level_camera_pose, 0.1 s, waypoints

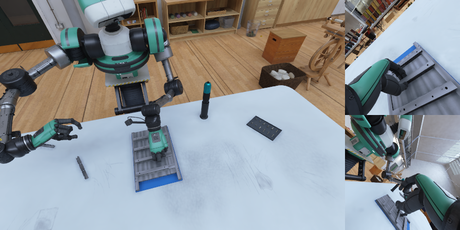R -424 502 423, 63 69 36, 48 -71 52, 31, tips 15 24 125, 24 70 125, 7 70 126, -10 40 66, -21 39 60. L -107 667 398, 1 100 1, -22 0 97, 9, tips 16 -35 124, 23 -59 125, 6 -60 125, -10 -44 55, -22 -42 51. Base. Camera 694, -4 71 70, 100 5 0
R394625356563569536548429552031t500500500i500500500m500500500r500500500l500500500 L473667349501600501478500597009t500500500i500500500m500500500r500500500l500500500 B500500500

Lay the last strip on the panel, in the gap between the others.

R394626356563569536548429552031l500499499 L473667350501600501478499597011t500502500i500498500m500499500
